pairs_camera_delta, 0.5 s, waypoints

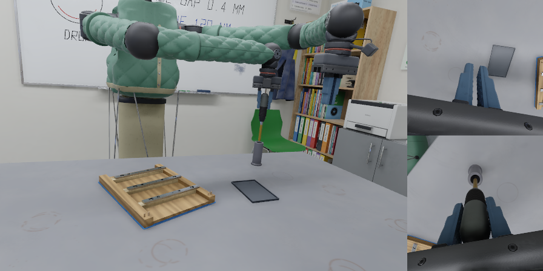R 252 -124 1049, -7 97 23, 98 11 -17, 31. L 351 -100 704, -8 97 23, -96 -1 -27, 8. Camera 362, 7 -97 -23

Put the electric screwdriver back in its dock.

R: position x=-7 y=+76 z=+16 grip=-31 | L: position x=+0 y=+0 z=+0 rotation rx=+0.1 ry=+0.0 rz=+0.0 grip=+1
